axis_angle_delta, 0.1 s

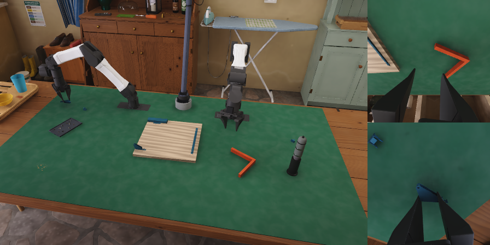R 129 -704 40, 0 2 -100, 71 -70 -1, 32. L 352 297 129, 36 -7 -93, 30 95 4, 51. Camera 1441 267 916, -80 -15 -58, -18 98 0

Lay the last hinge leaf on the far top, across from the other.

right position: 1.3 0.3 2.2; rotation: -0.43 -0.32 0.84 1.7; gripper: 2.2
left position: 1.0 -2.7 0.8; rotation: 0.11 -0.37 -0.92 15.5; gripper: 4.7
